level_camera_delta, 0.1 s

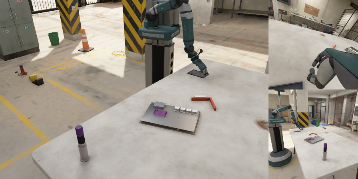R 519 768 1614, 36 93 9, 24 0 -97, 1, tips 17 35 106, 18 59 108, 7 43 74. Base. Camera 815, -2 48 88, 100 4 0

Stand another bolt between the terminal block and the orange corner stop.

R493500496500502500499t500501500i500499500m500500500 B440502456
